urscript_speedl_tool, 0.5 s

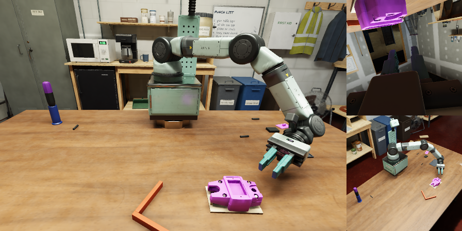R 269 313 365, -77 28 -58, 60 0 -80, 26. Camera 1187, 1 41 91, 100 -3 0

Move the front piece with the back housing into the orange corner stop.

speedl(in_tool([-0.026, 0.003, 0.038, 0.65, 0.99, 0.41]), a=5)
rq_move(184)
